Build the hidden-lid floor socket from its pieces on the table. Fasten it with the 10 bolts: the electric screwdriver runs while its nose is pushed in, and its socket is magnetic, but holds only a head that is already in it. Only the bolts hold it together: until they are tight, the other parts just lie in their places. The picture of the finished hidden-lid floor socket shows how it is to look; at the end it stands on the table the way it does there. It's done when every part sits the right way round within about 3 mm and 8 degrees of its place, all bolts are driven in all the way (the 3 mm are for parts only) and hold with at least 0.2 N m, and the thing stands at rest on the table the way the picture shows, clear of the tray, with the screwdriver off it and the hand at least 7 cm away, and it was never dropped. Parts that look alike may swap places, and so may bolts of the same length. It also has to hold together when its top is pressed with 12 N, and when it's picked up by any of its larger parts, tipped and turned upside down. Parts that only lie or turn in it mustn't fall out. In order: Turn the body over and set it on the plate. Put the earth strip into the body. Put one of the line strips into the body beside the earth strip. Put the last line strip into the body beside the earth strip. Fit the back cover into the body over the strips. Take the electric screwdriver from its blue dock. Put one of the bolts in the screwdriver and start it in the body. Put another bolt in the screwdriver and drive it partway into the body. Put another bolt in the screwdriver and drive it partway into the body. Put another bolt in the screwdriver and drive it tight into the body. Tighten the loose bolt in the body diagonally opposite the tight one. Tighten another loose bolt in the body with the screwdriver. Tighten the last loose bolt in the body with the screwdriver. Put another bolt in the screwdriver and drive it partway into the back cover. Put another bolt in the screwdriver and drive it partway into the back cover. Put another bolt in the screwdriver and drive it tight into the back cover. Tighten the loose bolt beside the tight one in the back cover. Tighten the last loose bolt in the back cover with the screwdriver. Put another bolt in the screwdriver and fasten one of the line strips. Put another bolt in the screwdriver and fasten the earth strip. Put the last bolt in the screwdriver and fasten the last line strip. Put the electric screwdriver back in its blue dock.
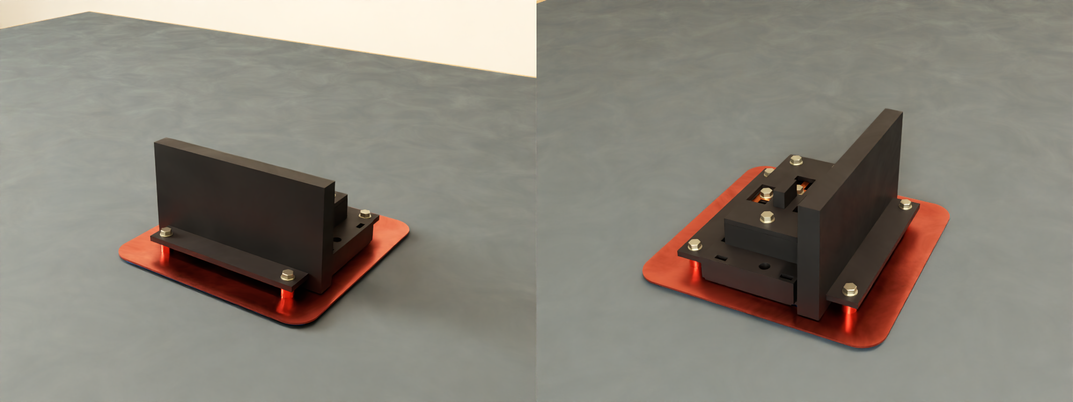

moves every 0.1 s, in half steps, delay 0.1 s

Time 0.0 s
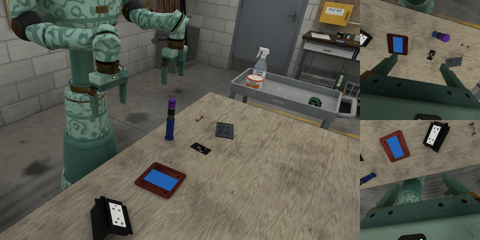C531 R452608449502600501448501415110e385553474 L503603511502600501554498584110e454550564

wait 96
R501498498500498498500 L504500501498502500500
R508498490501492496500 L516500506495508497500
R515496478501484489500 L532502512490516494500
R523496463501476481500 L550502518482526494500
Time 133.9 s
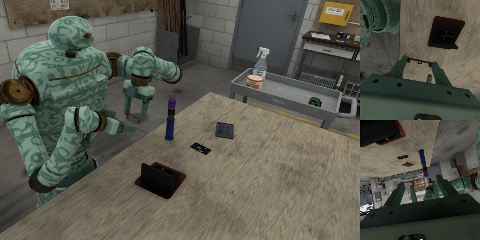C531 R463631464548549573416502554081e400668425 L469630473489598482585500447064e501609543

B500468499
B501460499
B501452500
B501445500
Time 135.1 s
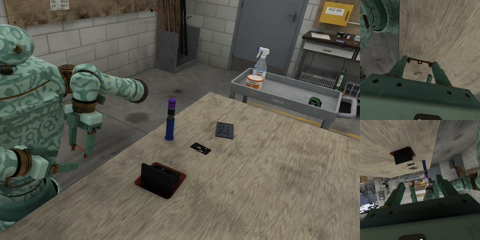C531 R429631409548549573416502554081e366668372 L435630418489598482585500447064e468609489

B500475499
L501500504 B500485500
hold
hold
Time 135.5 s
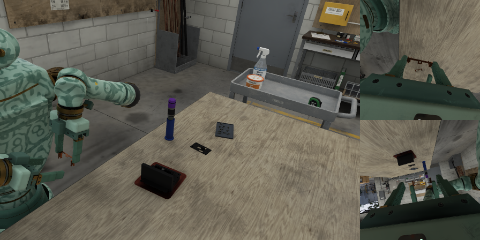C531 R424631401548549573416502554081e360668362 L430631410489598482585500447064e462609480

hold
hold
hold
hold
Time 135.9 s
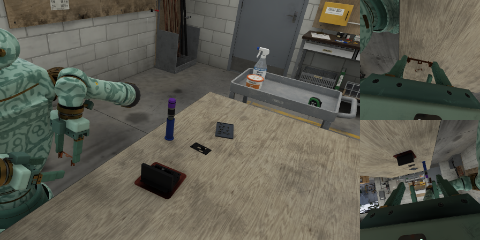C531 R424631401548549573416502554081e360668362 L430631410489598482585500447064e462609479

hold
hold
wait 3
L503502503
L513506511
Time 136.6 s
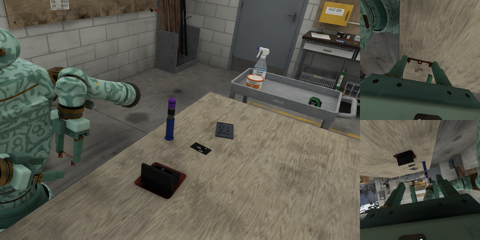C531 R424631401548549573416502554081e360668362 L430631410489598482585500447064e462609479

L529514524502498500500
L545524540503498497500
L561532550505498497500
L570536556505498497500e515532564
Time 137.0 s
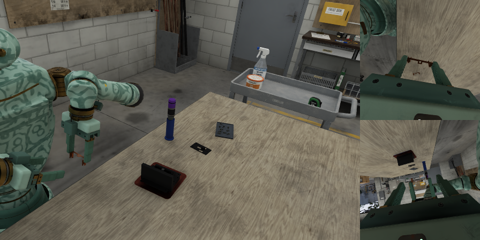C531 R424631401548549573416502554081e360668362 L438635417490598483585499447064e464611486

L573538560505496497500
L576540561507496496500e509520574
L576540563507498496500
L576540561505498497500
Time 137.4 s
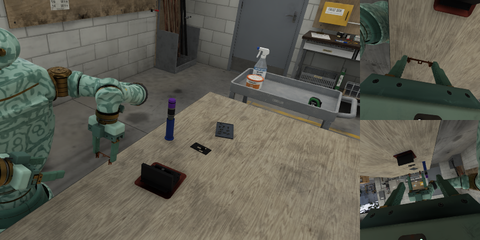C531 R424631401548549573416502554081e360668363 L454644430493599487586500450064e466617501

L576540563505496497500
L575540565505496495500
L575538565505496495500
L577538565507496496500
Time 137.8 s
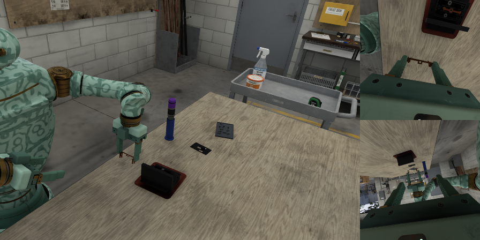C531 R424631401548549573416502554081e360668363 L471653444495599490587499451064e466623515

L578540562507498496500e489532538
L577540559505498495500
L575540557505496495500
L573538558505496495500
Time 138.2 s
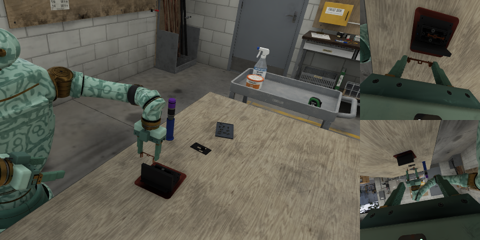C531 R424631401548549573416502554081e360668362 L488661457498600495588500453064e464629524

L562542550505498495500
L547546537
L526548522501498498500
L511548510e487538499
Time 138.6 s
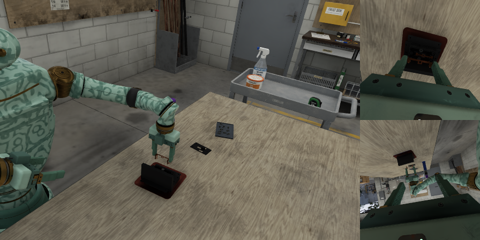C531 R424631401548549573416502554081e360668362 L499670467500600497589499454064e461635527

L503540503
L498524500
L498512499
L498506499
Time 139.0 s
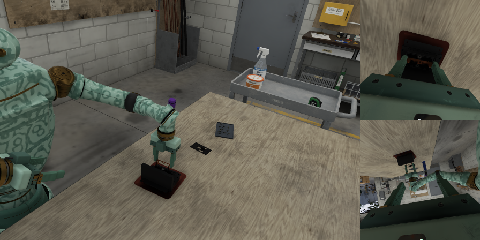C531 R424631401548549573416502554081e360668362 L501679468500600498589499455064e459641527

L498504500
hold
L499500502
hold
hold
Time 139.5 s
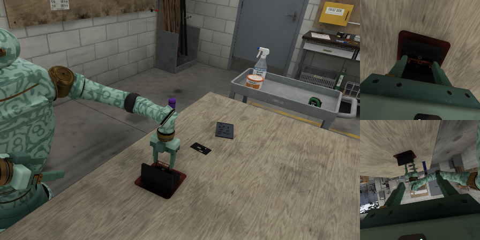C531 R424631401548549573416502554081e360668362 L500680468500600498589499455064e459642527

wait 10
L498500500
L498504499
L498508499
L498510499
L498510500
